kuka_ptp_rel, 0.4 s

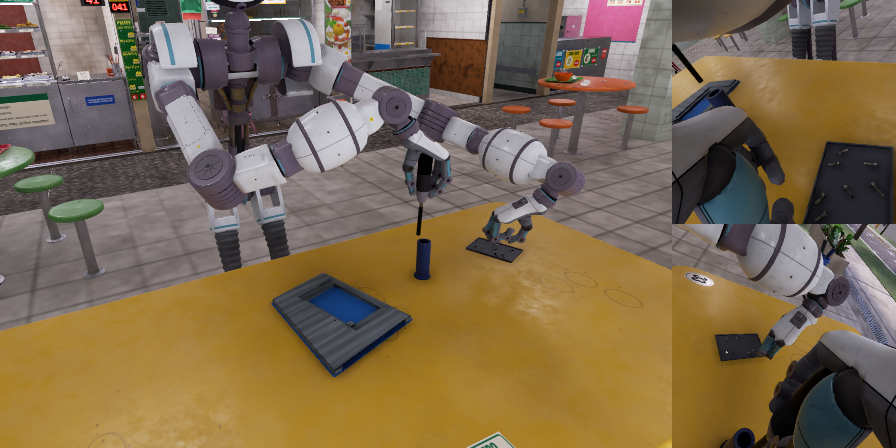R joints 78 0 -64 91 56 -80 8, 592 322 1031, -6 -5 -100, 34 94 -7, 24, tips 21 31 153, 34 74 155, 8 77 154. L joints 68 48 -46 43 91 -108 -124, 634 594 823, -13 4 -99, 43 90 -2, 7, tips 24 -38 133, 26 -78 136, 9 -54 93. Torso joints 518. Base. Camera 1529 -368 1458, -83 38 -42, 43 90 -3

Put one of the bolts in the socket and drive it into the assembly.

R: PTP_REL {A1 -1.07, A2 8.22, A3 2.43, A4 5.96, A5 4.06, A6 -0.70, A7 -4.20}
R: GRIP(9.9)
L: PTP_REL {A1 0.08, A2 -0.90, A3 -0.08, A4 -2.09, A5 -0.54, A6 0.58, A7 -1.03}
L: GRIP(0.6)
L: SET_thumb({thumb_x 0.4, thumb_y -5.3, thumb_z -1.3})
L: SET_index({index_x 0.6, index_y 4.9, index_z -0.9})
